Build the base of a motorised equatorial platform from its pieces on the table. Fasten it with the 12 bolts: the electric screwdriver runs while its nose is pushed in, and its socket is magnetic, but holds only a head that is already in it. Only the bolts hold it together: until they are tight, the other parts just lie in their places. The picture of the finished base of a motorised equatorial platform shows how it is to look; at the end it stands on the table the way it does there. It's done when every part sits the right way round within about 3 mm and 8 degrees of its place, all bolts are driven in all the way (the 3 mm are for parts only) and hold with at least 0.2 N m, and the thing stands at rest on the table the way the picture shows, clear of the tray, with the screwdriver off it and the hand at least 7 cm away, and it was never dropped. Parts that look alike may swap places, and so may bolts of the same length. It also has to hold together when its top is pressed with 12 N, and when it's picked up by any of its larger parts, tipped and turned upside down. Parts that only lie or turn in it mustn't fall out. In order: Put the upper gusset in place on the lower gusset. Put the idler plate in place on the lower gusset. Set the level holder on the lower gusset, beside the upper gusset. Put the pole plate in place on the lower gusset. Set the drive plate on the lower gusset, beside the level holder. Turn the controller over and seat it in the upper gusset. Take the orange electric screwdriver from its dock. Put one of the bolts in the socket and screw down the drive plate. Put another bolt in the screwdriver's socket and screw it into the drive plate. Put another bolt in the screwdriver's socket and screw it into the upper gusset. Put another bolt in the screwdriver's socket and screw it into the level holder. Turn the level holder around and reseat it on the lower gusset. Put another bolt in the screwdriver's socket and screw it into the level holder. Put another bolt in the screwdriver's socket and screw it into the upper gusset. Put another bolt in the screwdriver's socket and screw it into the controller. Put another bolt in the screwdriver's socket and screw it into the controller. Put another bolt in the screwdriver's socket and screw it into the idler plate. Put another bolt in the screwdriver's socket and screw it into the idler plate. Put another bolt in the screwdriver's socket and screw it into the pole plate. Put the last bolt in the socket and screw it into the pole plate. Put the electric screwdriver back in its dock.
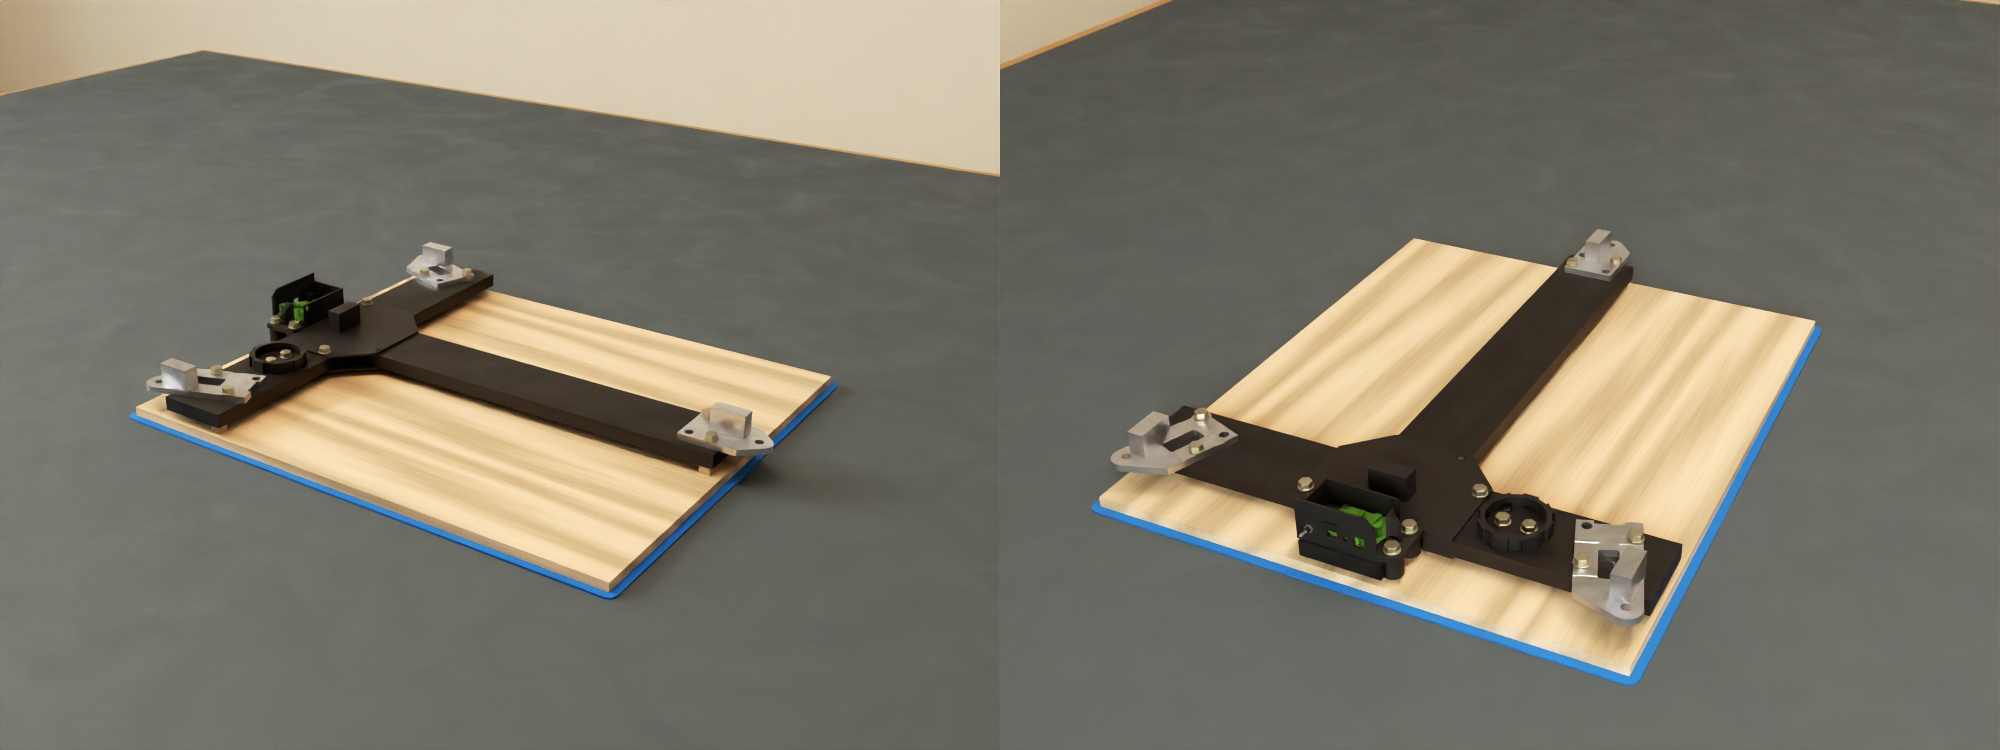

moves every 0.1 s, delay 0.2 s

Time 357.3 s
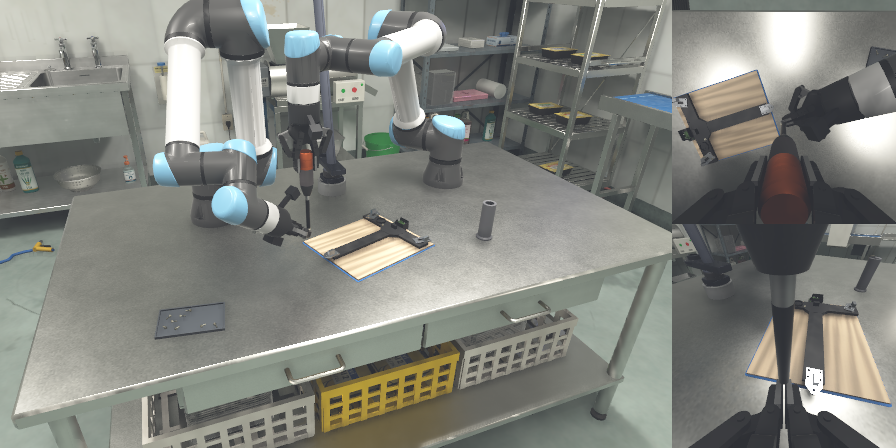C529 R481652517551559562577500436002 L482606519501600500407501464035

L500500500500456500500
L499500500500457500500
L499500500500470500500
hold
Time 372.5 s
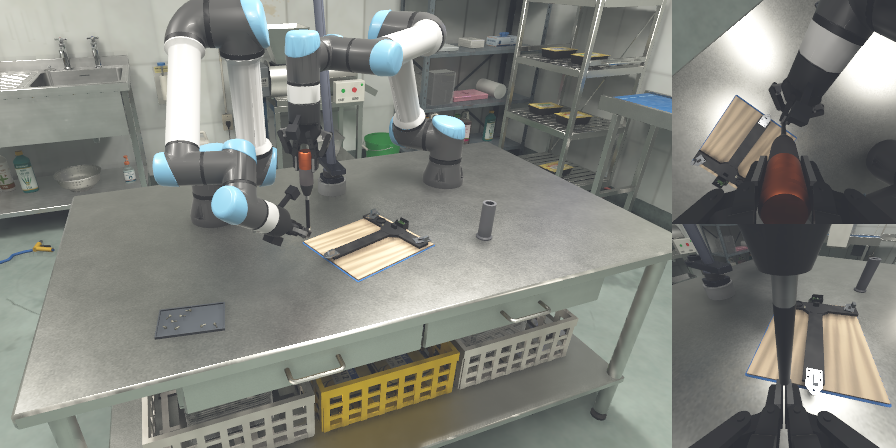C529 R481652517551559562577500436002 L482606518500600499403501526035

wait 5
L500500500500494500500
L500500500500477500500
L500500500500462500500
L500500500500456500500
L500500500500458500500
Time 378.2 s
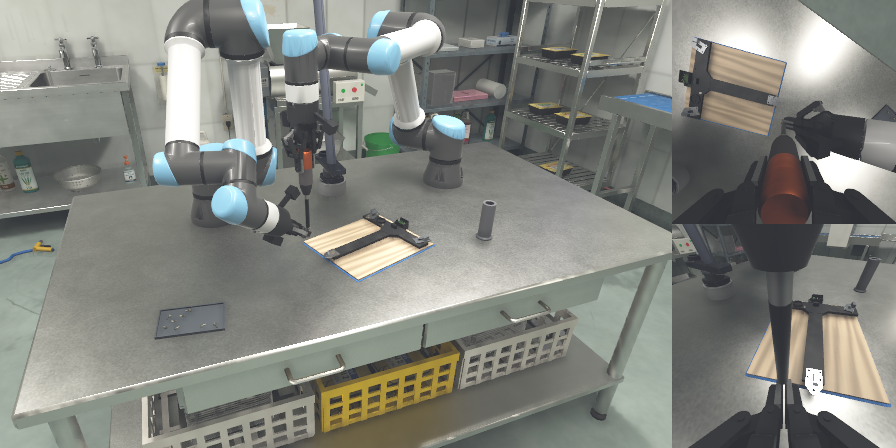C529 R481652517552559562577500436002 L482605519502600500438501422035

L501493500500527501500
L501494500500528500500
L500494500500529500500
L500495500500529500500
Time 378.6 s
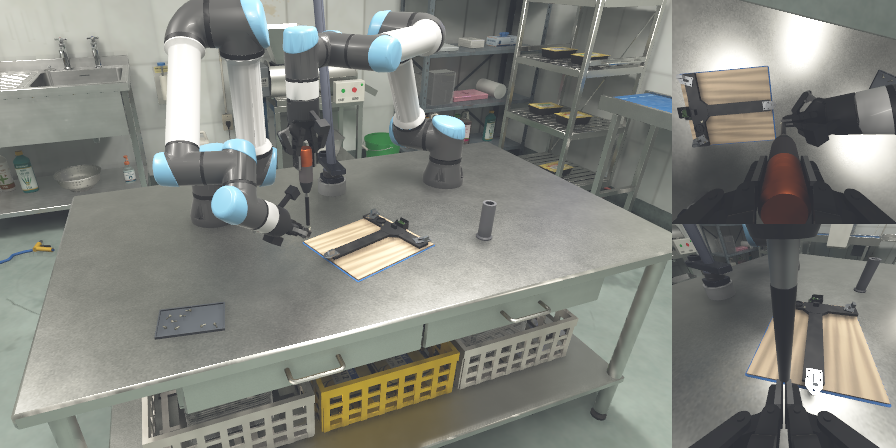C529 R481652517552559563577500436002 L482603518501600500414501450035

L500494500500528500500
L500495500500526500500
L500496500500523500500
L501496500500519500500
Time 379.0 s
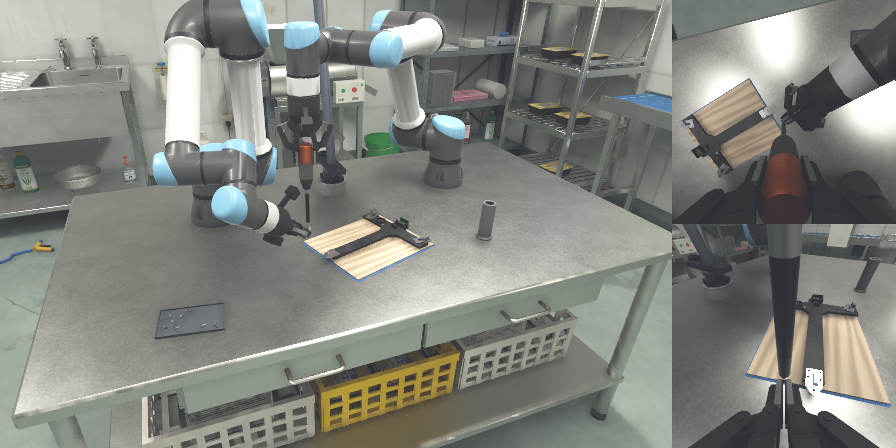C529 R481652517552559563577500436002 L482601518501600499400501492035

L500497500500514500500
L500498499500510500500
hold
L500498500500501500500
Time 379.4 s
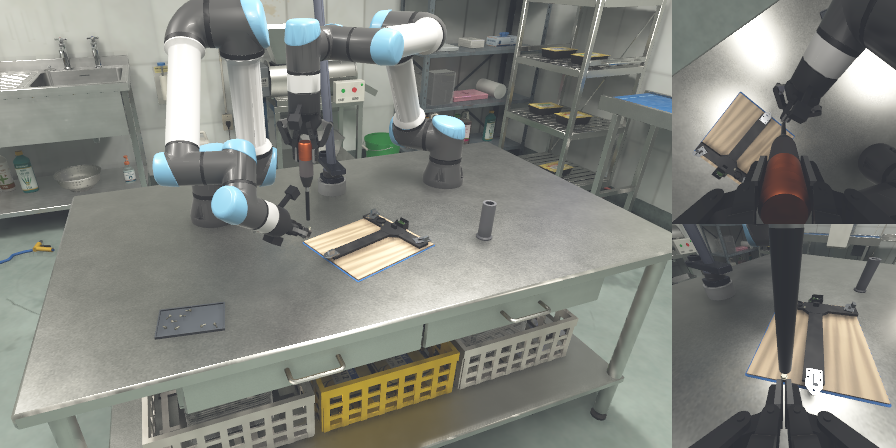C529 R480652517552559563577500436002 L482600518500600499402500521035

hold
hold
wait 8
L500501500
L500506500
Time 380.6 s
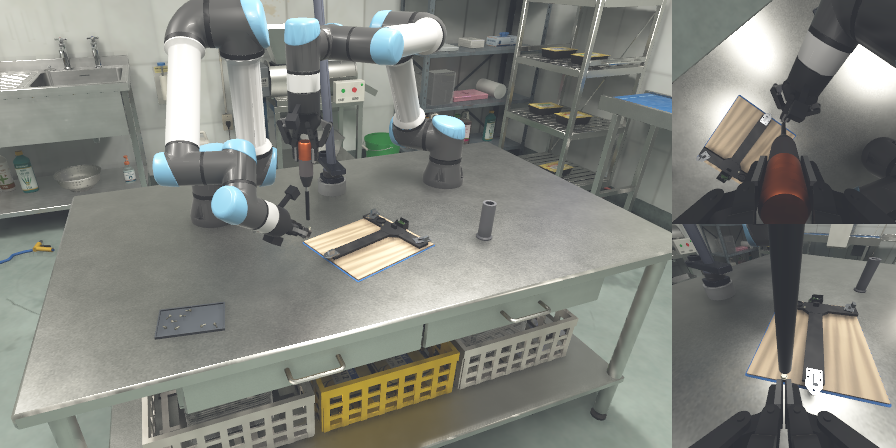C529 R481652517552559563577500436002 L482600518500600500403500526035

L500510501
L500512501
L500510500
L500507500
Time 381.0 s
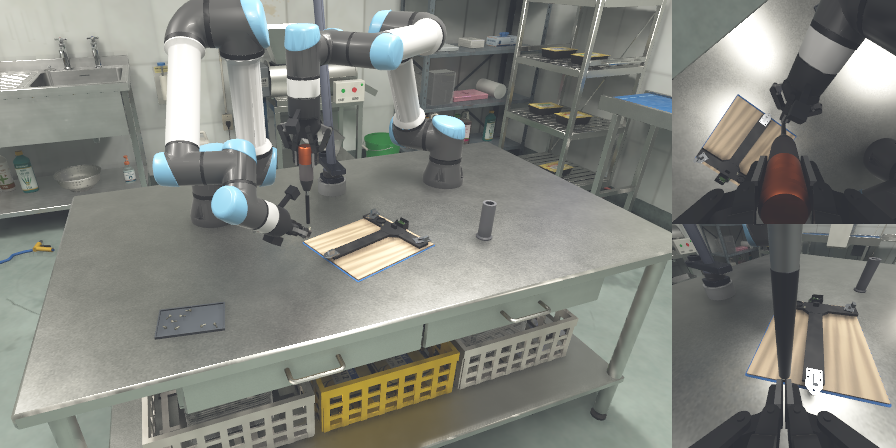C529 R481652517552559563577500436002 L482603518500600500403500526035

L500503500
hold
hold
hold
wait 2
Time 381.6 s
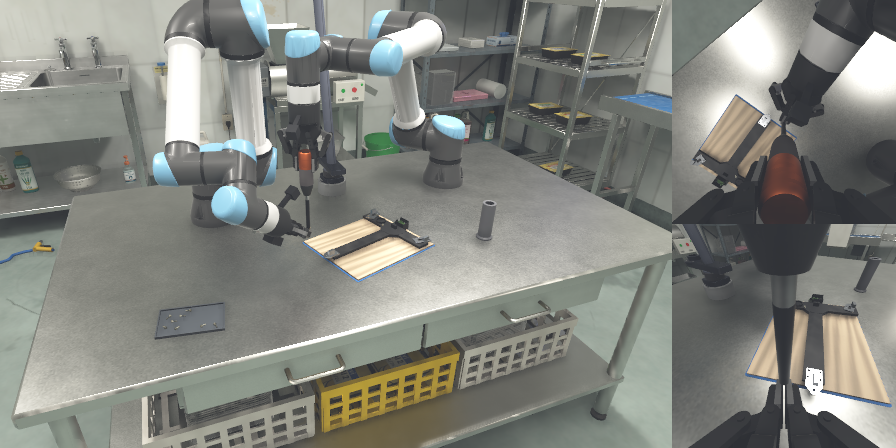C529 R481652517551559562577500436002 L482606518500600500403500526035

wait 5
L500500500500486500500
L500500500500467500500
L500500500500457500500
L500500500500456500500
L499500500500465500500
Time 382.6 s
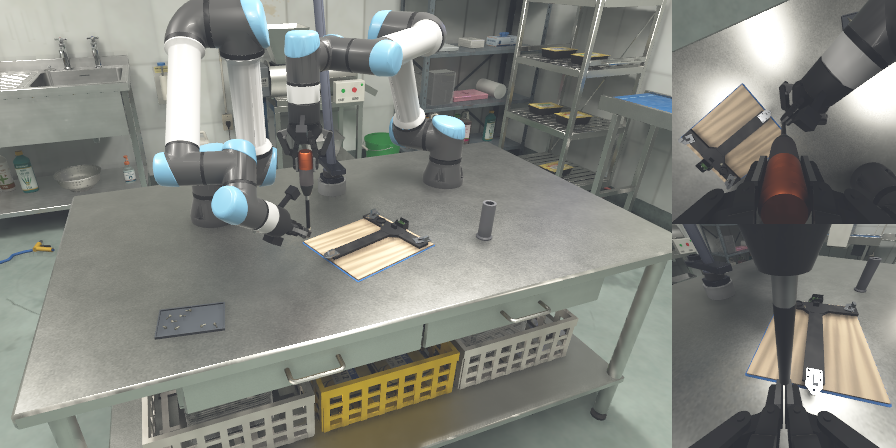C529 R481652517551559562577500436002 L482606518501600500400501493035

L499500500500484500500
L500500500500502501500
L500500500500515501500
L500500500500513500500
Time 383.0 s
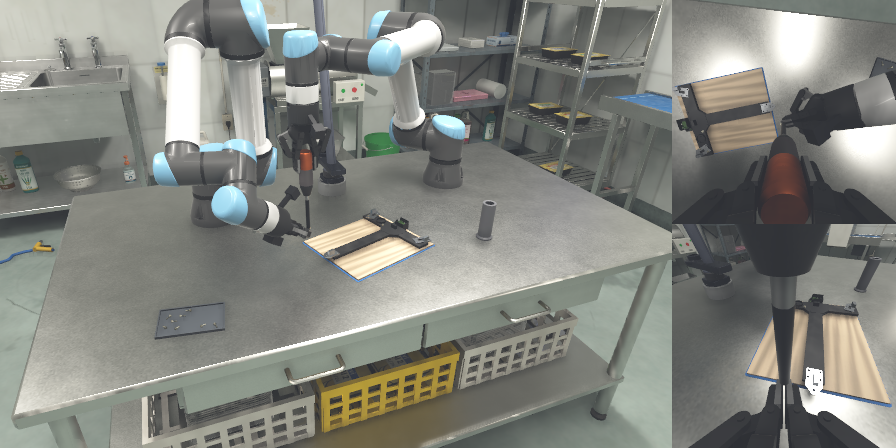C529 R481652517551559562577500436002 L482606518501600500410501456035

L500501500500498500500
L500501500500492500500
L500501500500498500500
L500500500500503500500
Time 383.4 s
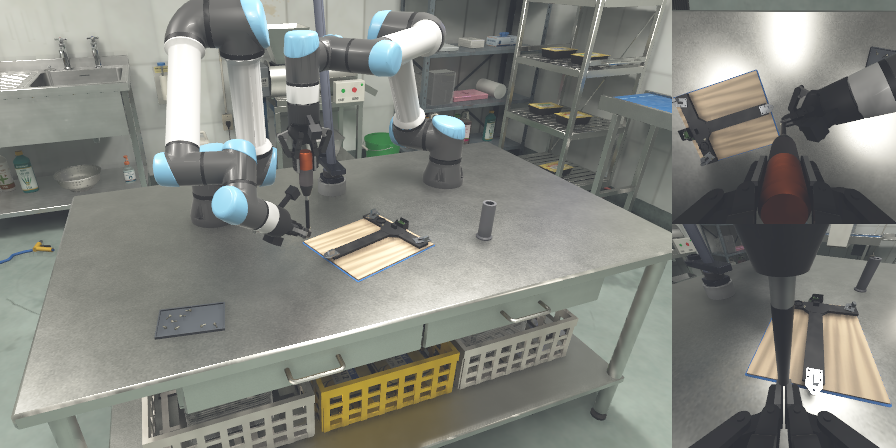C529 R481652517551559562577500436002 L482606518501600500407501463035

hold
hold
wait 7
L500501500500498500500
L500500500500483500500
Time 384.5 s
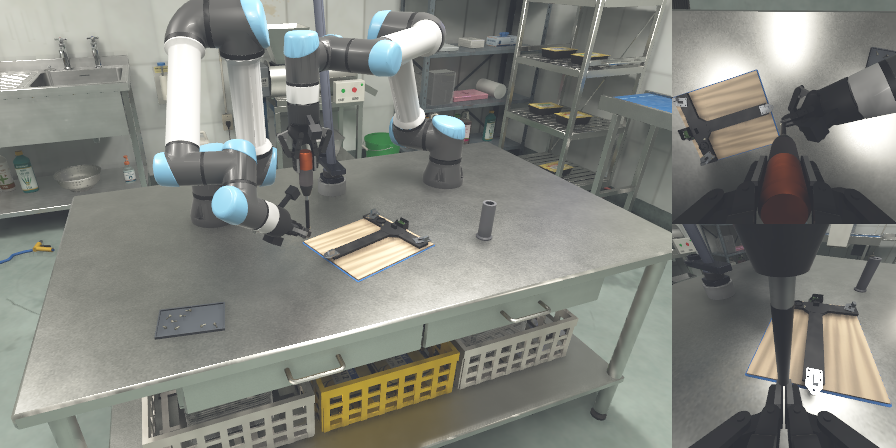C529 R481652517551559562577500436002 L482606518501600500407501464035

L500500500500465500500
L500500500500456500500
L500500500500456500500
L500500500500469500500
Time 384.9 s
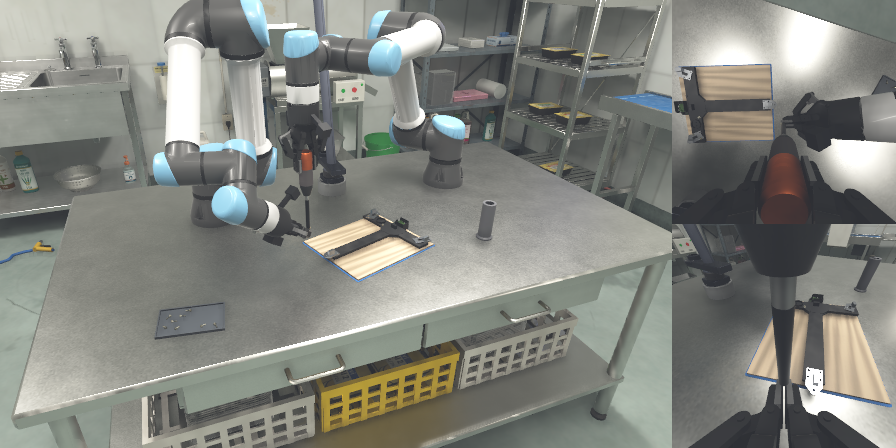C529 R481652517551559562577500436002 L482606518501600500425501433035

L500500501500488500500
L500501501500505500500
L500501500500517500500
L500501500500510500500
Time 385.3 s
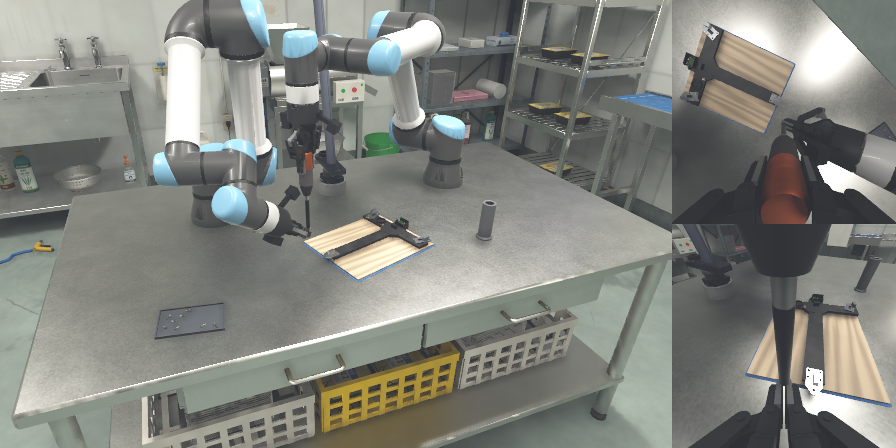C529 R481652517551559562577500436002 L482606519502600500453501412035

L500500500500494500500
hold
L500501500500500500500
L500501500500503500500
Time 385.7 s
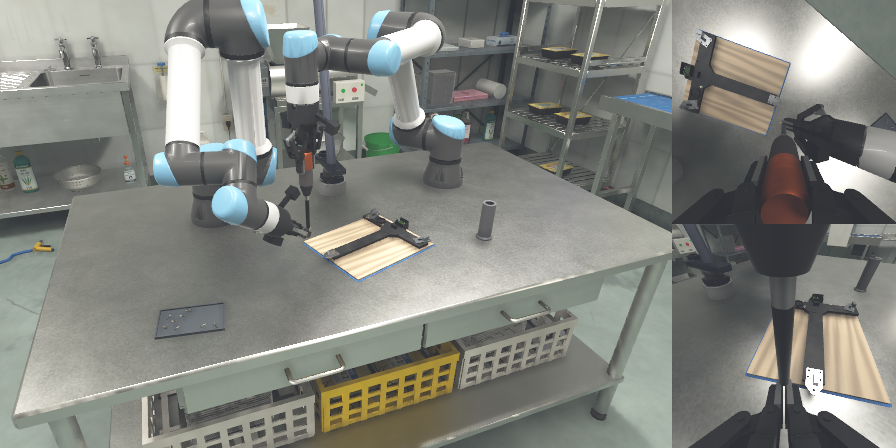C529 R481652517551559562577500436002 L482606519502600500448501415035

hold
hold
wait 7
L500500500500501500500
L500498499500503500500
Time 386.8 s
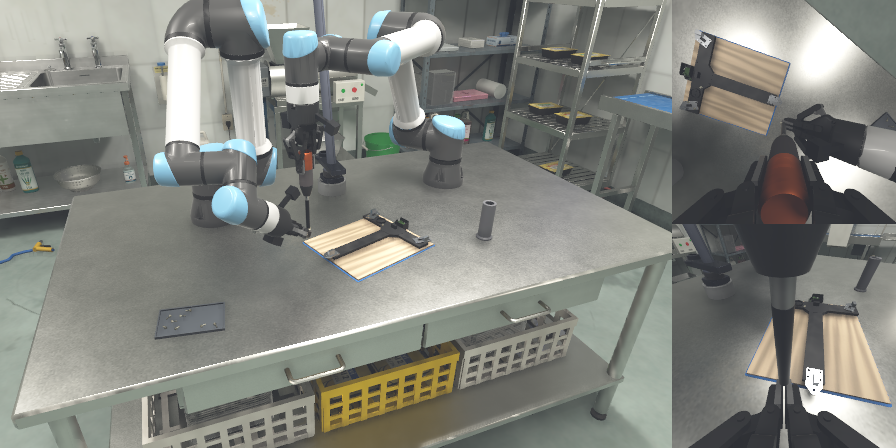C529 R481653517551559562577500436002 L482606519502600500446501416035

L500496499500506500500
L500495499500511500500
L500495500500516501500
L501495500500521500500
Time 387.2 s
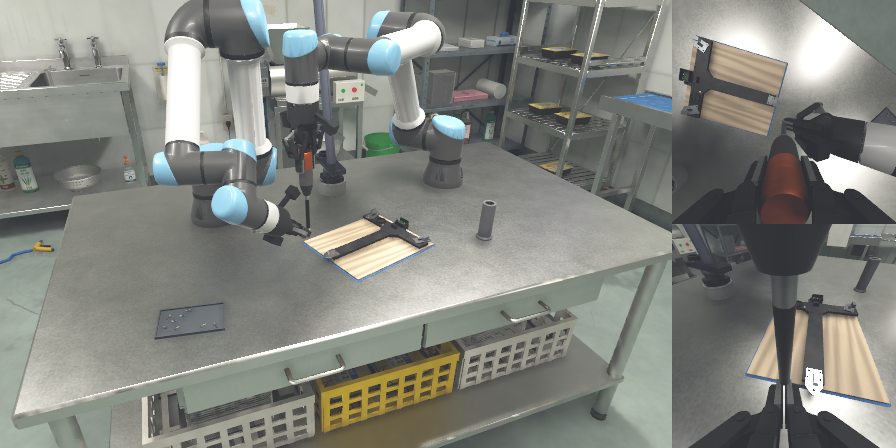C529 R481652517552559562577500436002 L482605518502600500440501420035

L501495501500525500500
L500494501500527500500
L500494500500528500500
L500494500500529500500
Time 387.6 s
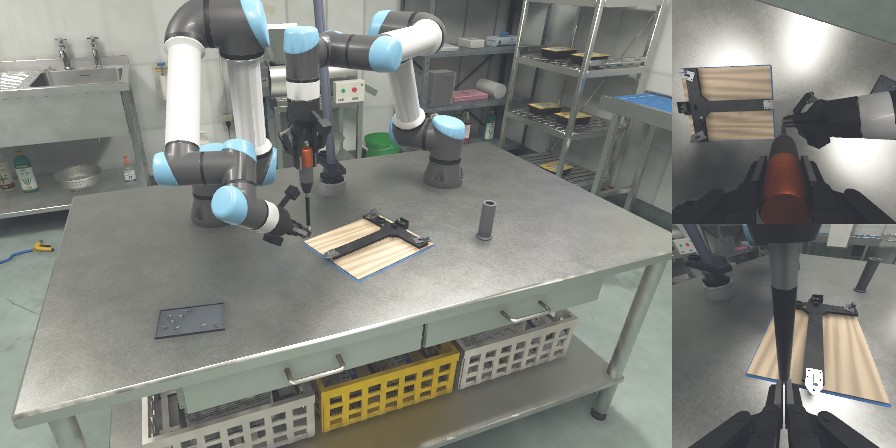C529 R481652517552559563577500436002 L482604519501600500417501445035

L500495500500529500500
L500494500500528500500
L500495500500527500500
L500495500500523500500
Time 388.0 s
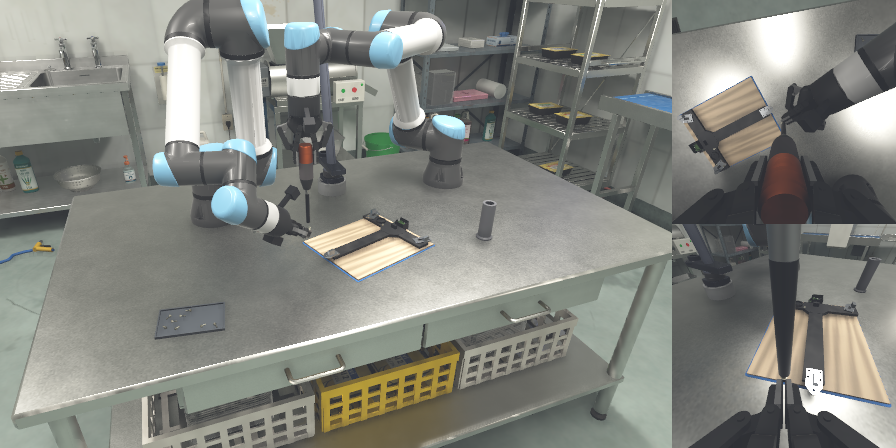C529 R481652517552559563577500436002 L482602518501600499401501486035

L500496499500518500500
L500497500500514500500
L500498500500510500500
L500498500500505500500
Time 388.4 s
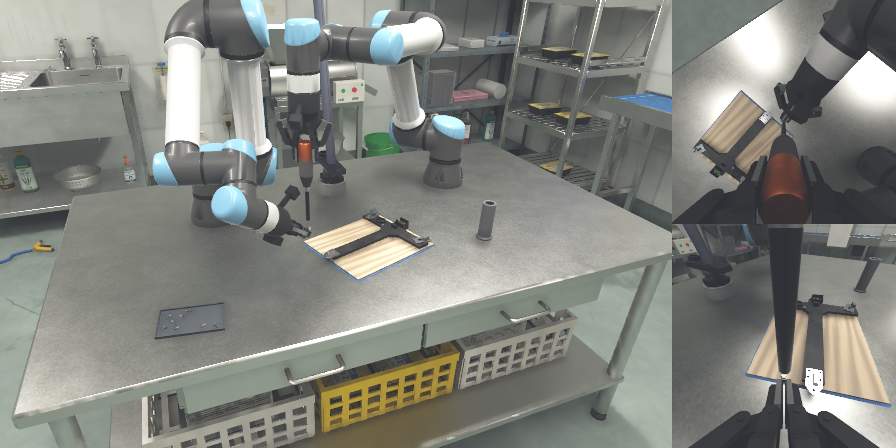C529 R481652517552559563577500436002 L482600518500600499402500519035

hold
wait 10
L500500500
L501505502
L502510503
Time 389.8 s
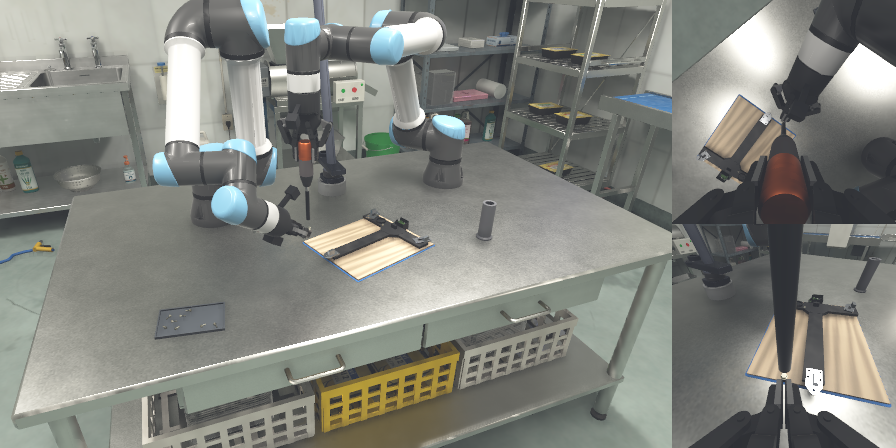C529 R481652517552559563577500436002 L482600518500600500403500525035

L501511502
L501510501
L500507500
L500504500
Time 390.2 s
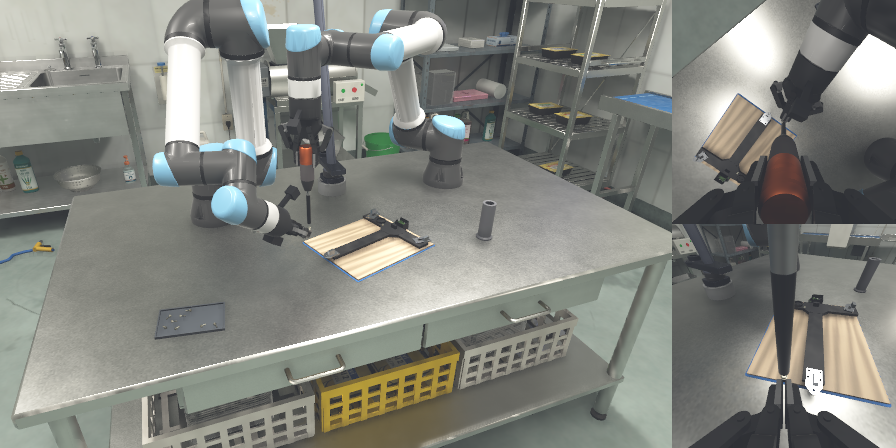C529 R480652517552559563577500436002 L482604519500600500403500525035

hold
R500499500
hold
hold
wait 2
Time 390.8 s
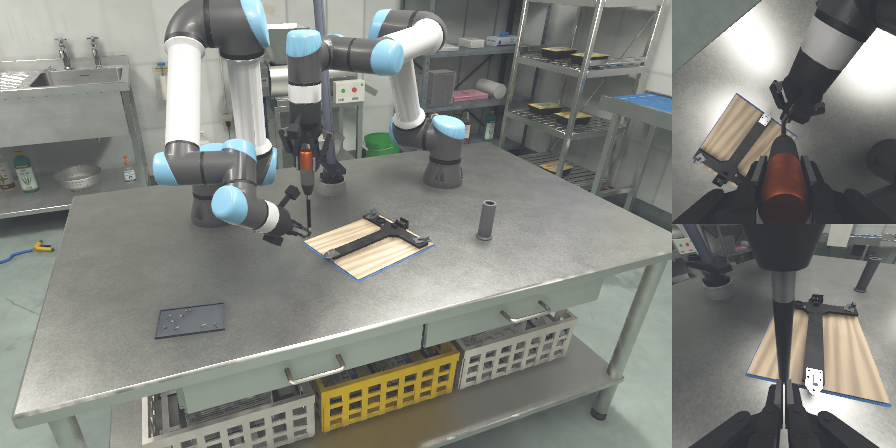C529 R481652517551559562577500436002 L483606519500600500403500525035

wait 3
L500500500500499500500
L500500500500484500500
L500500500500466500500
L500500500500457500500
L500500500500456500500
L500500500500467500500
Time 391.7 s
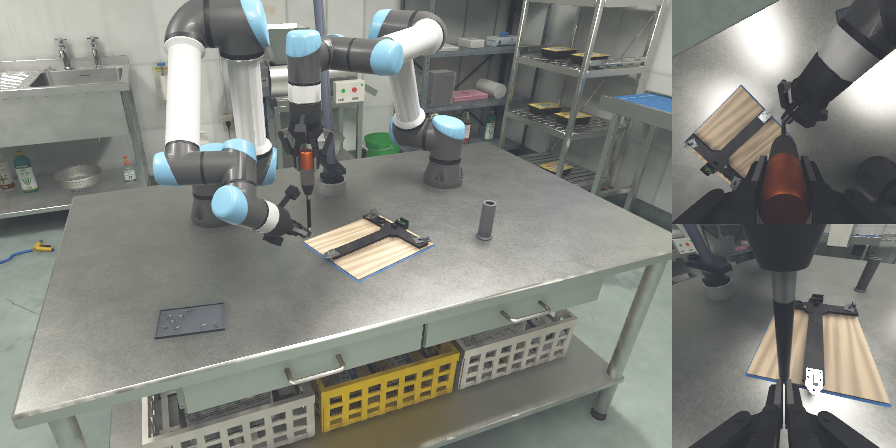C529 R481652517551559562577500436002 L483606519501600500400501500035

L500501500500485500500
L500501500500504500500
L500501500500517500500
hold
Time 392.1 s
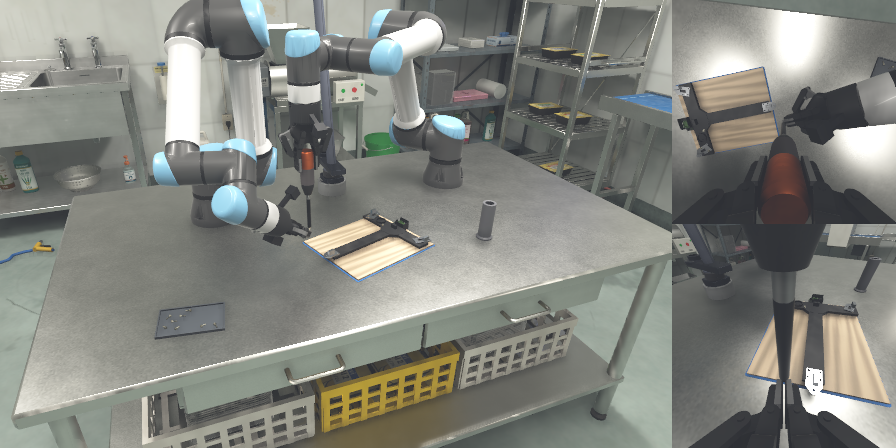C529 R481652517551559562577500436002 L483606519501600500411501454035

L500501500500496500500
L500501500500491500500
L500501500500498500500
L500501500500503500500
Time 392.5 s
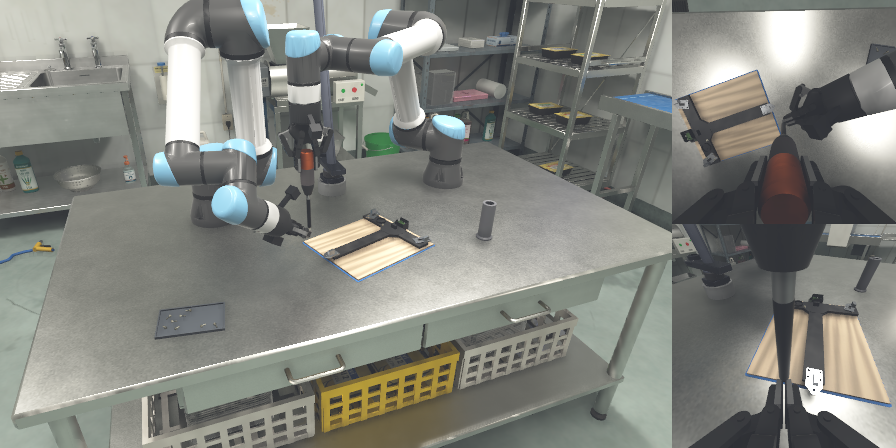C529 R481652517551559562577500436002 L483606519501600500406501467035

hold
hold
hold
hold
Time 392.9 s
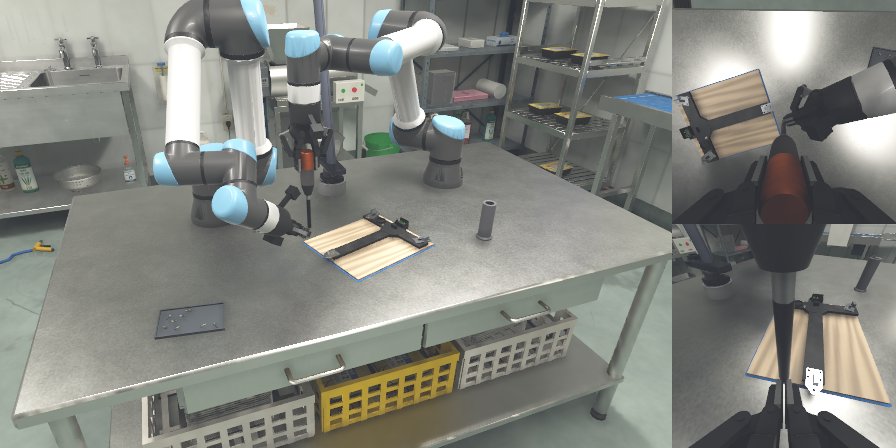C529 R481652517551559562577500436002 L483606519501600500407501464035

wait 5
L500500500500496500500
L500500500500479500500
L500500500500462500500
L500500500500456500500
L500500500499457500500
L500500500499473500500
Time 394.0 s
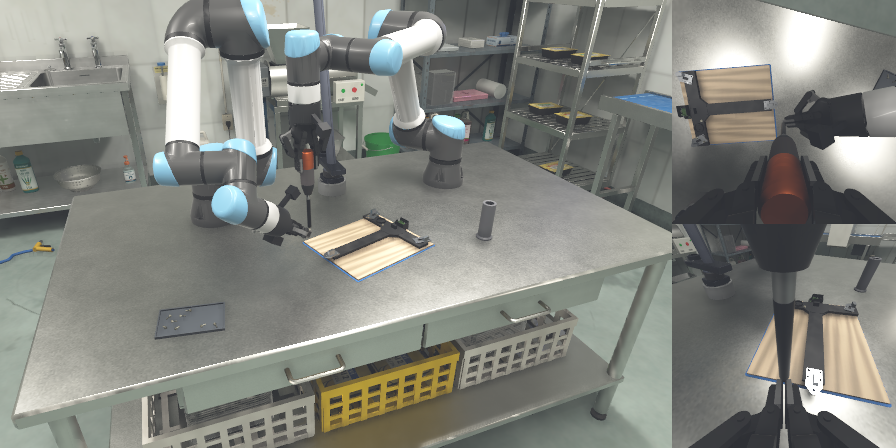C529 R481652517551559562577500436002 L483606519502600500422501437035

hold
L500499500500508500500
L500499500500517500500
L500499500500508500500
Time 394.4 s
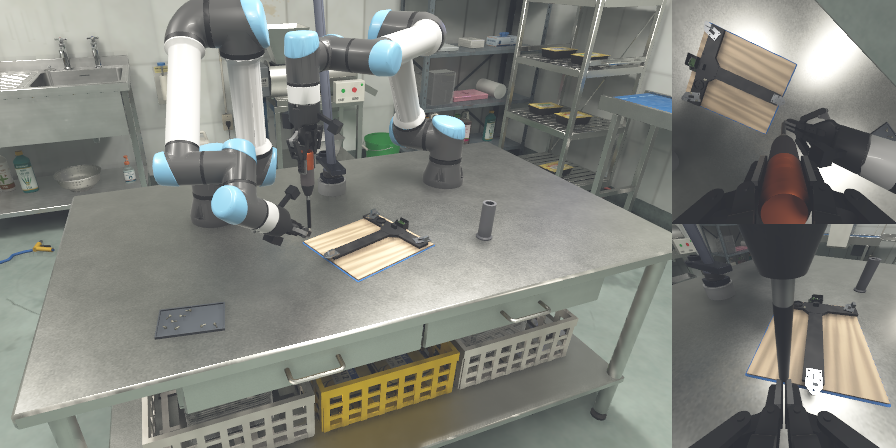C529 R480652517552559562577500436002 L483606519502600500454501411035

L500499500500493500500
hold
L500499500500501500500
hold
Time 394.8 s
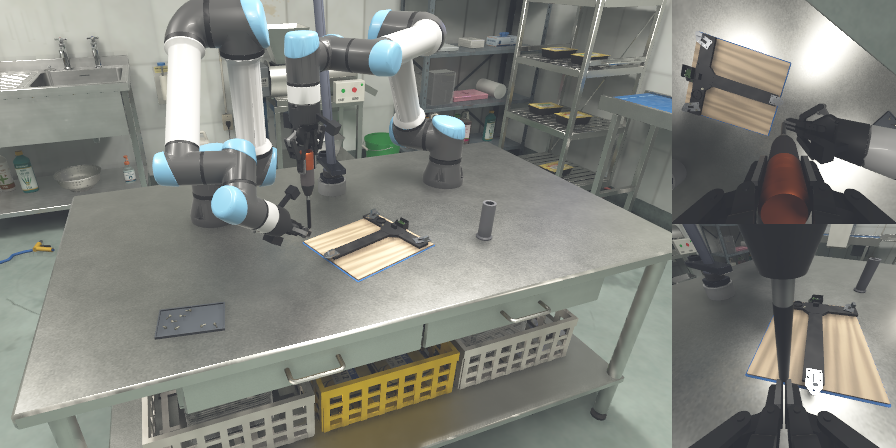C529 R480652517552559563577500436002 L483606519502600500447501415035

hold
hold
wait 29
R500500500500500500509
R500501500
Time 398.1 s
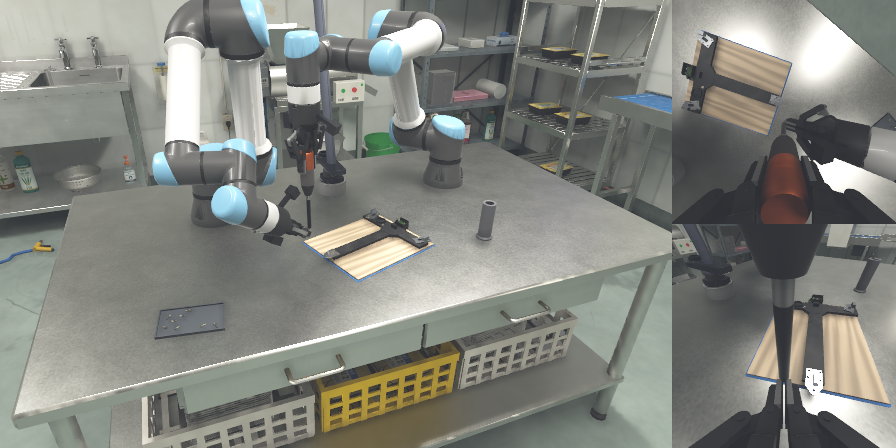C529 R480652517552559563577500436002 L483606519502600500446501416035

L500500500
hold
hold
L501496501
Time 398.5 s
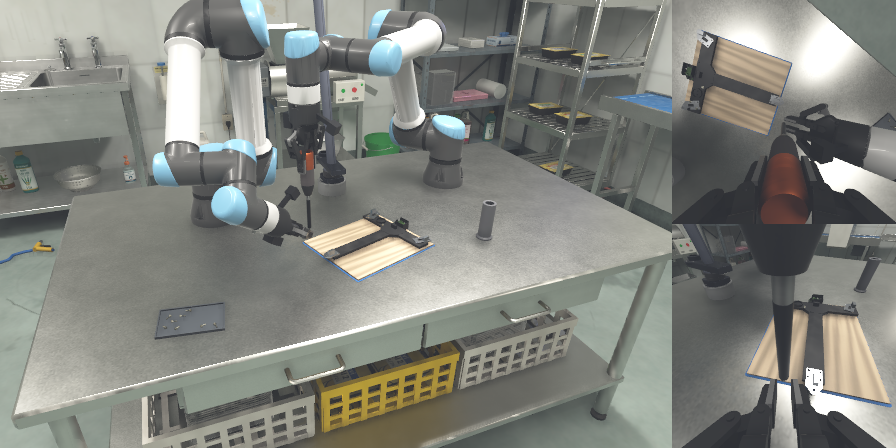C529 R480652517552559563577500436015 L483606519502600500446501416035

L504491502500501500500
L514490507499503501500
L528494513500505500500
L538496516500506500500
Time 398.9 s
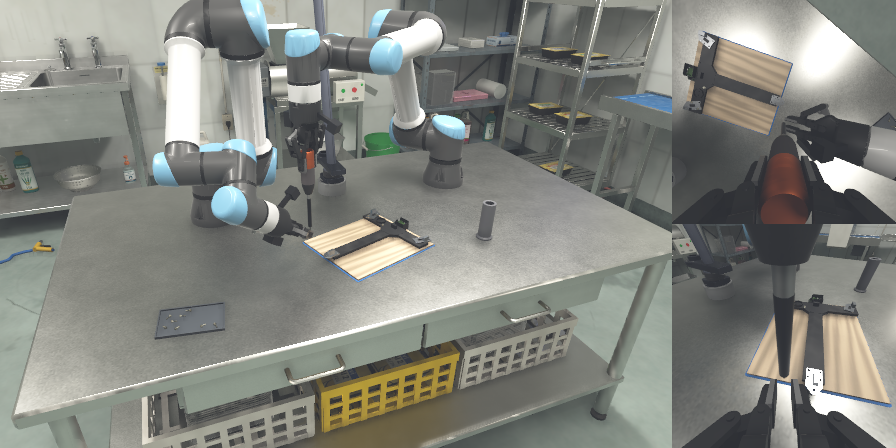C529 R480652517552559563577500436015 L483605520502600500446501416035

L543498516500507500500
R504500503498497500500 L546498517500507500500
R510500508494493500504 L546499518500507499500
R516501514491490500500 L546498518500508499500
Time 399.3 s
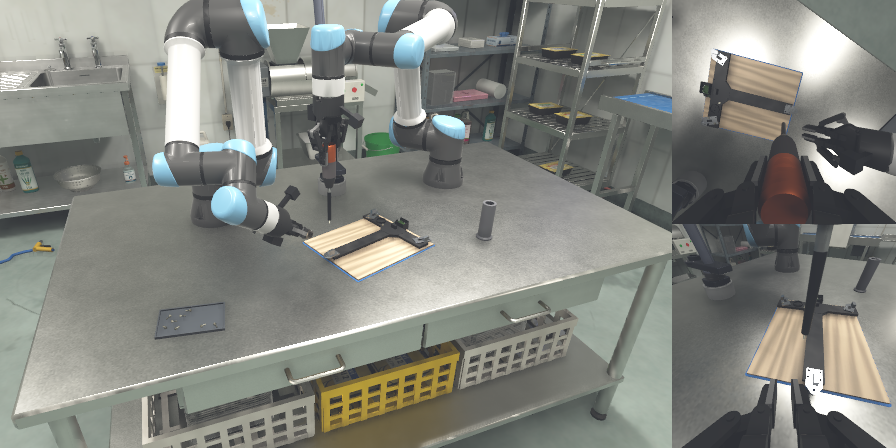C529 R480652517552559563577500436015 L499603526501600499438500421035

R520502518489487500500 L545499517501508499500
R525502524486483500503 L545499516500507499500
R531502530483480500507 L545499515500507499500
R534503533481478500500 L546498517500507500500
